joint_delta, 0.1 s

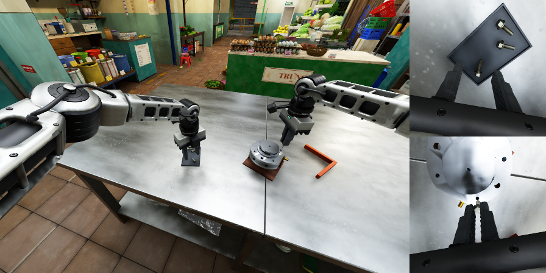R joints 86 44 -90 72 -93 87 -66, 540 -302 125, 0 -1 -100, 100 6 0, 9. L joints 91 6 -119 56 -72 66 -100, 546 54 44, 0 0 -100, 55 -83 0, 44. Torso joints 372. Base. Head 0 40. Camera 125 0 494, 77 0 -64, 0 -100 0

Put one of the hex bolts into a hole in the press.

R499502500503500499502491 B500500500
